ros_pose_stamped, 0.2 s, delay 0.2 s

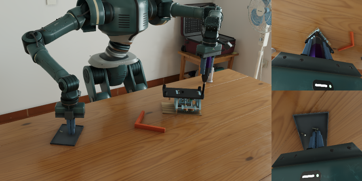R 404 -481 15, 0 1 -100, 52 85 0, 2. L 547 109 220, 0 0 -100, 1 -100 0, 32. Base. Camera 1435 -905 688, -74 53 -40, 57 82 4
right_pose: {position: {x: 0.4041, y: -0.4814, z: 0.0153}, orientation: {x: -0.271, y: -0.963, z: -0.002, w: 0.003}}
right_gripper: {position: 0.0018}
left_pose: {position: {x: 0.5467, y: 0.1089, z: 0.2201}, orientation: {x: 1.000, y: 0.004, z: 0.002, w: 0.000}}
left_gripper: {position: 0.0323}
base: {forward: 0.0000, left: 0.0000, turn_left: 0.000}

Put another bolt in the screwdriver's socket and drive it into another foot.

right_pose: {position: {x: 0.4041, y: -0.4814, z: 0.0163}, orientation: {x: -0.271, y: -0.963, z: -0.002, w: 0.003}}
right_gripper: {position: 0.0004}
left_pose: {position: {x: 0.5467, y: 0.1089, z: 0.2154}, orientation: {x: 1.000, y: 0.004, z: 0.001, w: 0.001}}
left_gripper: {position: 0.0002}
base: {forward: -0.0001, left: 0.0002, turn_left: 0.000}
